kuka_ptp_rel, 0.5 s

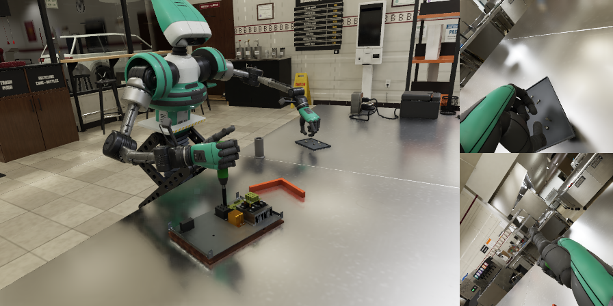R joints 9 39 19 89 125 -38 5, 577 -398 213, 49 87 6, 86 -50 11, 0, tips 66 95 80, 22 46 77, 5 44 76, -11 41 75, -29 45 75. L joints 56 69 -60 100 75 -44 -3, 542 294 31, 0 0 -100, -87 50 0, 5, tips 17 -32 106, 18 -61 108, 7 -43 74, -10 -40 66, -21 -39 60. Torso joints 209. Base. Camera 1034 -1159 484, -51 80 -32, 85 52 -6

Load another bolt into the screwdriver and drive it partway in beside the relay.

R: PTP_REL {A1 -0.21, A2 -0.05, A3 0.15, A4 0.19, A5 -0.03, A6 0.00, A7 0.04}
L: GRIP(5.5)
